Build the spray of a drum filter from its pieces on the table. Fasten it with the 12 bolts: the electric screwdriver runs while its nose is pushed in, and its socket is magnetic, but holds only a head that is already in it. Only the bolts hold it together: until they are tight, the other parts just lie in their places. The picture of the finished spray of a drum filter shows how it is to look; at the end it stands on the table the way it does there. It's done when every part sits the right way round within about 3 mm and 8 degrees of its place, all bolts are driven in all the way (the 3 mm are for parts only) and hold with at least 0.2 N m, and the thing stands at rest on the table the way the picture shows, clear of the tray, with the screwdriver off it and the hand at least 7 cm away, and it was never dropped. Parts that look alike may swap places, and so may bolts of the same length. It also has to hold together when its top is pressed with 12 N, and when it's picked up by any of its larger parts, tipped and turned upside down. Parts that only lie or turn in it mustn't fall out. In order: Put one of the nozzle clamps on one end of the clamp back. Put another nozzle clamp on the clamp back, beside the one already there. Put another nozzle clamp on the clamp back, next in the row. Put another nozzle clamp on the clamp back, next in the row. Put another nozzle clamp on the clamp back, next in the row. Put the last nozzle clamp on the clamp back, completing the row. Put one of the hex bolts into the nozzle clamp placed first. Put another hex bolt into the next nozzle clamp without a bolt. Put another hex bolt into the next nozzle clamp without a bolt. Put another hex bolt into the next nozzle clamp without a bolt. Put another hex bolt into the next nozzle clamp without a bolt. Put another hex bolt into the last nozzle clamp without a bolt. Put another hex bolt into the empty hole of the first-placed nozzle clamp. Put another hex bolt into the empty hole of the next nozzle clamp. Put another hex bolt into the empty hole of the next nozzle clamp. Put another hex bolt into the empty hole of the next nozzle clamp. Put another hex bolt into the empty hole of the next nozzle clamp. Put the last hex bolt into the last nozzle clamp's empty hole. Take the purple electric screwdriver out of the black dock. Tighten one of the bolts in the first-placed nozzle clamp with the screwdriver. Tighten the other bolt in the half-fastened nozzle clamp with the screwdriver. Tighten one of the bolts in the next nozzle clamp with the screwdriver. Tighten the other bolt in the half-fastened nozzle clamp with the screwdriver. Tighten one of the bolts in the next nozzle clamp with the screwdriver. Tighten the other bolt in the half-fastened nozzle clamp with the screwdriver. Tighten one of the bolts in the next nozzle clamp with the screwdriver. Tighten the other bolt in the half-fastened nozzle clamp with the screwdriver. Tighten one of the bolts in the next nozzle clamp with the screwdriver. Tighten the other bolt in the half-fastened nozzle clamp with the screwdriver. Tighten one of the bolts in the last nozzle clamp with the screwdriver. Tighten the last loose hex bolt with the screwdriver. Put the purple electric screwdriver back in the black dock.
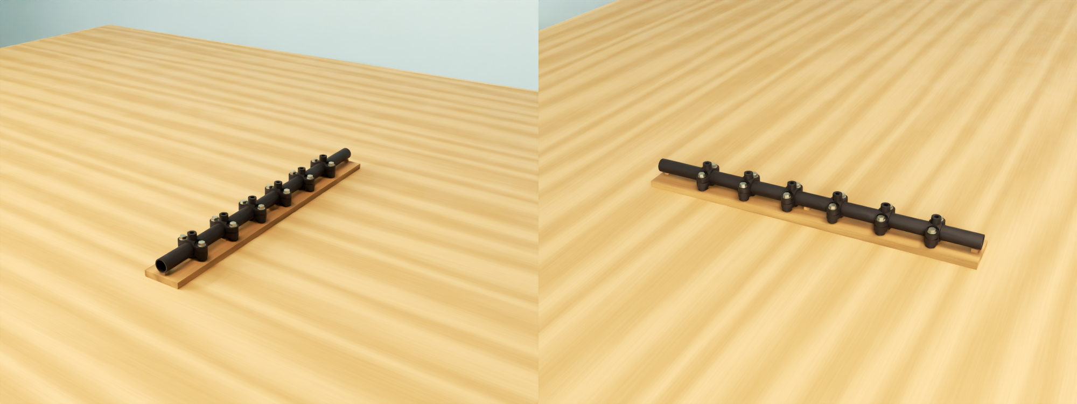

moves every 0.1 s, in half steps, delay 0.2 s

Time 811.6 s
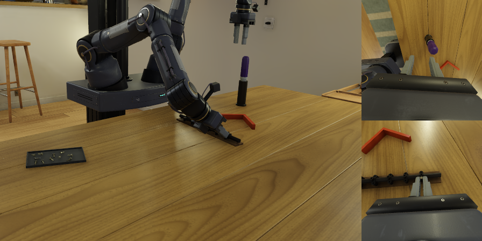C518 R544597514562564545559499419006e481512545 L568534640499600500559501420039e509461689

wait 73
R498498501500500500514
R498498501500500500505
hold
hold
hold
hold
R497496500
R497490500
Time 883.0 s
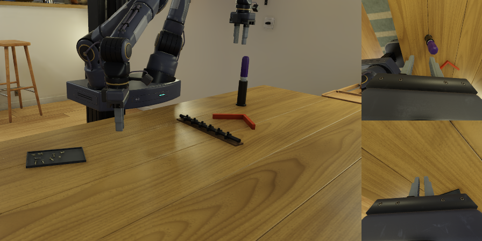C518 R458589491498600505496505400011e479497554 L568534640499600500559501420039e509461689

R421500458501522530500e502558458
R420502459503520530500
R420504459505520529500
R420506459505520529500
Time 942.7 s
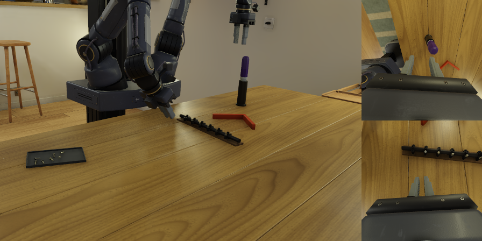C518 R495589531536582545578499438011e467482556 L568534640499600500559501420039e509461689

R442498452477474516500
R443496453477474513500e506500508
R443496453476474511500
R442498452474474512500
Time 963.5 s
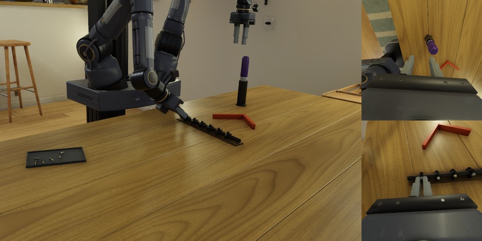C518 R511595557560565547560503420006e469484556 L568534640499600500559501420039e509460689

hold
hold
R497500502
hold
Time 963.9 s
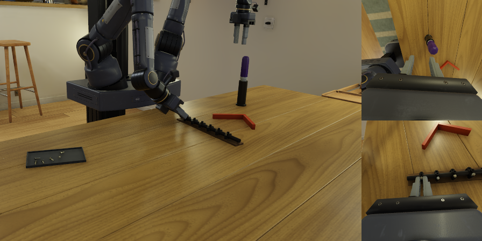C518 R511596557560565547560503420006e469484556 L568534640499600500559501420039e509460689

hold
R499500498
hold
R498500501
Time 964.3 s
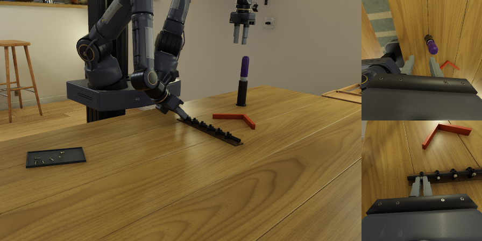C518 R511596557560565547560503420006e469484556 L568534640499600500559501420039e509460689

R498500501
hold
Re432494439
hold
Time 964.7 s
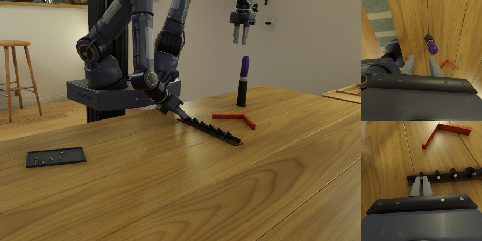C518 R511596557560565547560503420006e469484556 L568534640499600500559501420039e509460689

hold
hold
hold
hold
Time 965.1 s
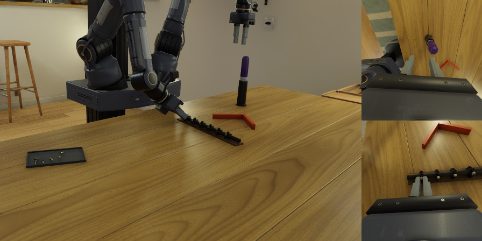C518 R511596557560565547560503420006e460483548 L568534640499600500560501420039e509461689

hold
R498500501
hold
R497502502
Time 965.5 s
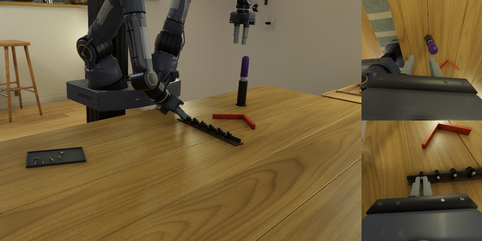C518 R511596557560565547560503420006e460483548 L568534640499600500559501420039e509461689

hold
R498502501
hold
hold
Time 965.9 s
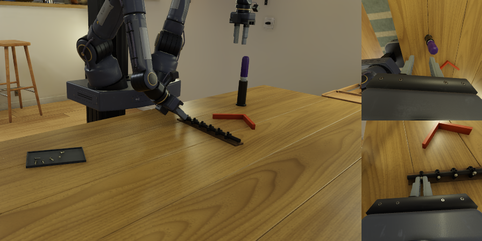C518 R511597558560565547560503420006e461484548 L568534640499600500559501420039e509461689

hold
hold
hold
hold
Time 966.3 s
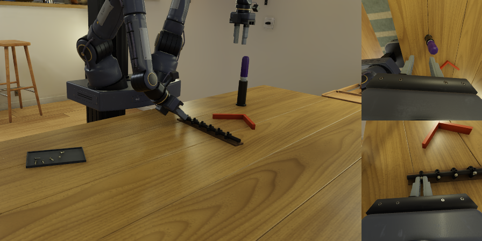C518 R511597558560565547560503420006e461484548 L568534640499600500559501420039e509461689

hold
hold
hold
hold
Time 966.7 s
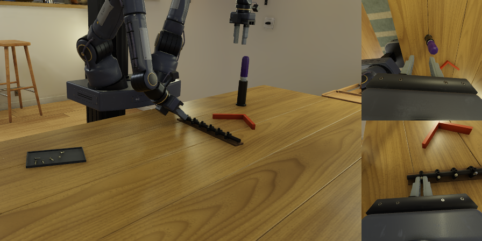C518 R511597558560565547560503420006e461484548 L568534640499600500559501420039e509461689

hold
hold
hold
hold
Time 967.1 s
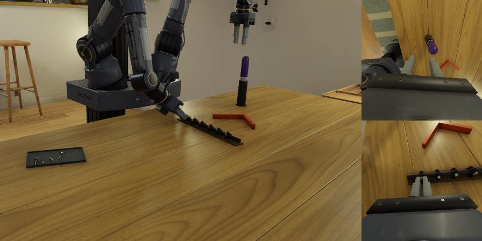C518 R511597558560565547560503420006e461484548 L568534640499600500559501420039e509461689

hold
hold
hold
hold
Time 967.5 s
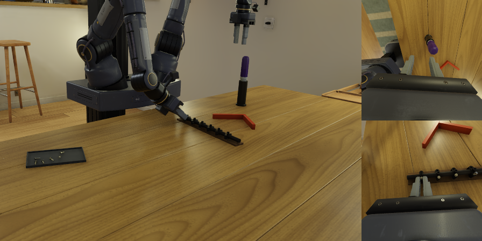C518 R511597558560565547560503420006e461484548 L568534640499600500559501420039e509461689

hold
hold
hold
hold
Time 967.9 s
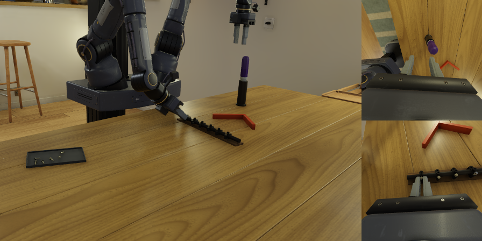C518 R511597558560565547560503420006e461484548 L568534640499600500559501420039e509461689

hold
hold
hold
hold
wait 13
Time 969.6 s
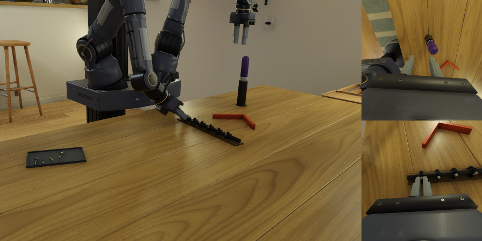C518 R511597558560565547560503420006e461484548 L568534640499600500559501420039e509461689

hold
hold
hold
hold
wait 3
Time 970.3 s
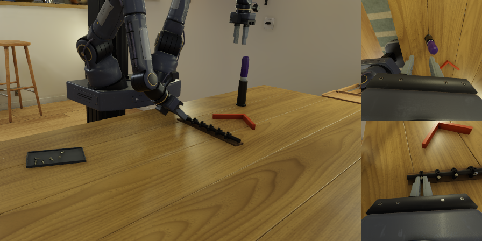C518 R511597558560565547560503420006e461484548 L568534640499600500559501420039e509461689

hold
hold
hold
hold
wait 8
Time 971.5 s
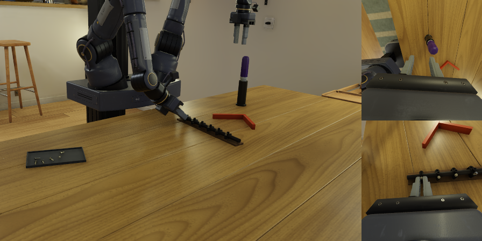C518 R511597558560565547560503420006e461484548 L568534640499600500559501420039e509461689

hold
hold
hold
hold
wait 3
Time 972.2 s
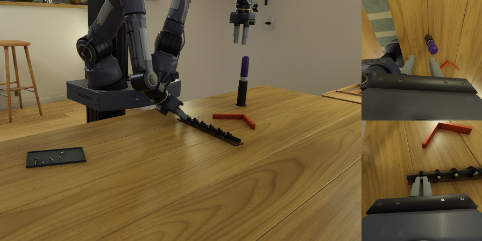C518 R511597558560565547560503420006e461484548 L568534640499600500559501420039e509461689

hold
hold
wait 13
R498498501500500500514
R498498501500500500505
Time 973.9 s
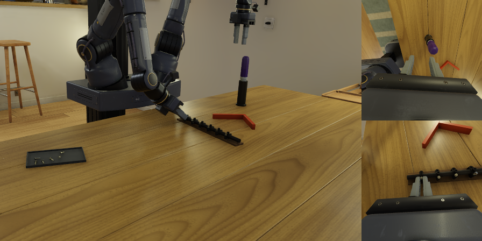C518 R511597558560565547560503420006e461484548 L568534640499600500559501420039e509461689

hold
hold
hold
hold
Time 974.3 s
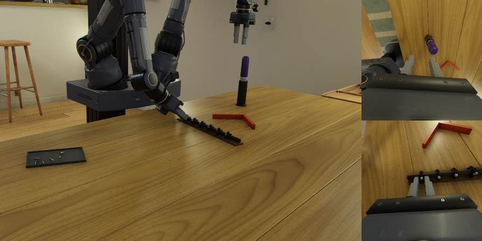C518 R511597558560565547560504420011e461484548 L568534640499600500559501420039e509461689

R499496498
R498490497
R496484498
R493478498
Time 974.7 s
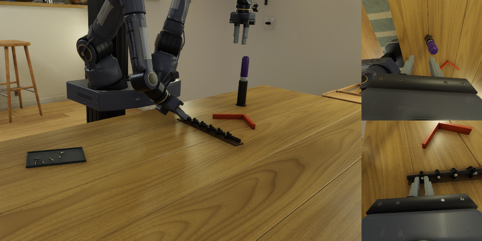C518 R511596557560565547560504420011e460483549 L568534640499600500559501420039e509461689

R489476493
R481474485500498500500
R468476472498496504500
R452484451492490509500
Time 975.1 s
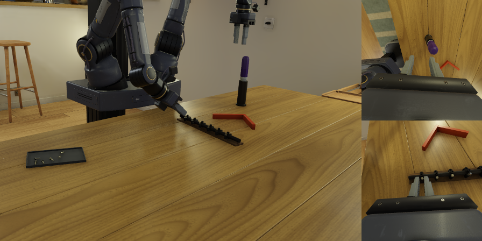C518 R508591555559565548560503420011e456480550 L568534640499600500559501420039e509461689

R442492439487484515500
R438496434484480518500e502494509
R437498435482476519500
R438498440479476519500
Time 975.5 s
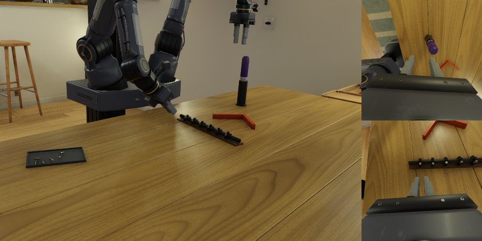C518 R497589543547575547568503427011e454477551 L568534640499600500559501420039e509460689

R439498438479476519500
R440498440478476517500
R442500442477476516500
R442502442477476516500
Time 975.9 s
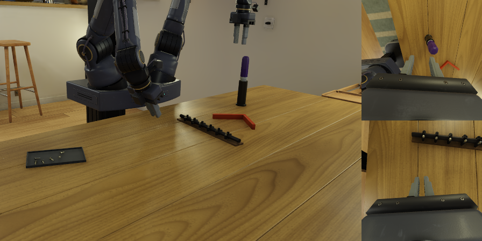C518 R483588529528587541580503440011e454476553 L568534640499600500559501420039e509460689

R440502440475476514500e510504503
R439502438474478512500
R440500440476478511500
R438498440474476512500
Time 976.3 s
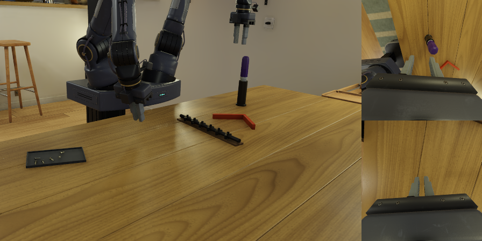C518 R470589515512595528589502455011e455476553 L568534640499600500559501420039e509460689

R439500441473476511500
R438500440473476508500
R436498438472478507500
R438498437472478507500
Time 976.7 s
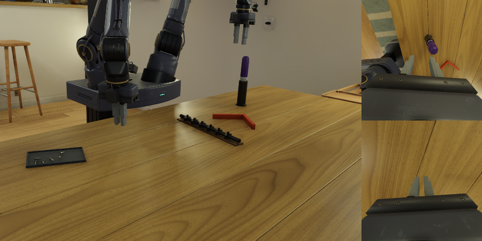C518 R457589501501600510596502472011e452476552 L568534640499600500559501420039e509460689

R439500438472476504500
R439502438471476502500
R440502440471478502500
R442500439471478502500
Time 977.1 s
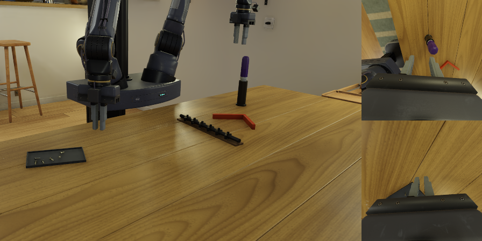C518 R443589487498599488599500489011e445475549 L568534640499600500559501420039e509460689

R439500438473476501500
R439500438473476498500
R439502438472478497500
R438504437472478497500
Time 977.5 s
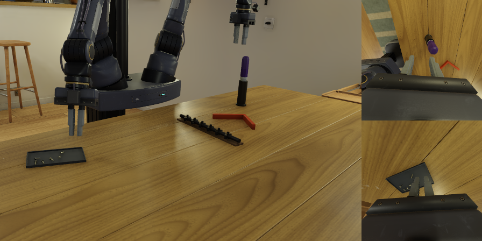C518 R431590473502595468600500507011e432475544 L568534640499600500559501420039e509460689

R438508437476480496500e407524471
R445512446484488495500
R457516458490492497500
R475512474
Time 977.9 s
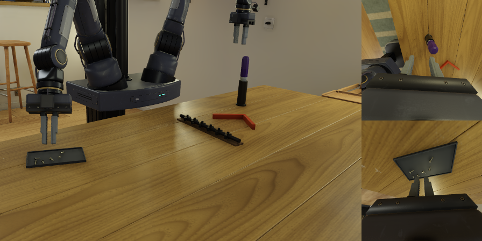C518 R417592460510588453598500520011e413480537 L568534640499600500560501420039e509461689

R487508487
R496504498
R498500501
hold
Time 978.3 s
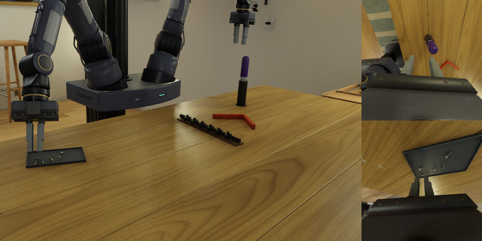C518 R414594456511587452598500522011e409483535 L568534640499600500559501420039e509461689

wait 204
R502492503499496498500
R504484505499488498500
R505478506500478500500
R509478508498468501500
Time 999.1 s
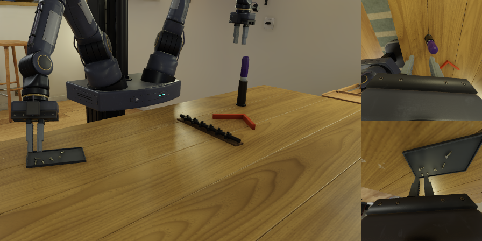C518 R414593456513587452597499524011e407482536 L568534640499600500559501420039e509461689

R511480511500462500500
R514484515500460500500
R517496515499462498500
R515508513499462498500
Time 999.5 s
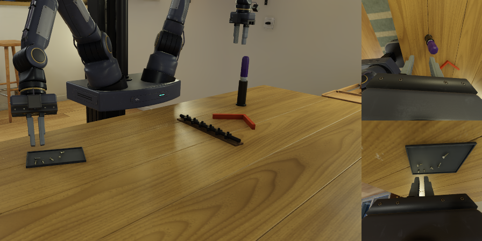C518 R416589458524587456588500548011e400482538 L568534640499600500559501420039e509461689

R511516511499464498500
R509520511499464498500
R506518508500472500500
R506516508500482500500
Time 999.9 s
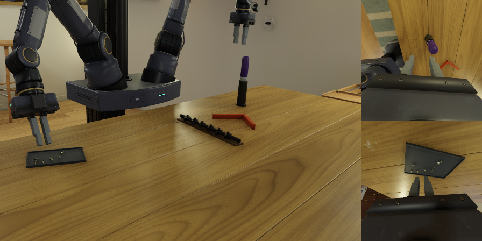C518 R419591460536586464571500571011e394486536 L568534640499600500559501420039e509461689

hold
R500500503500498500500
R500498503
hold
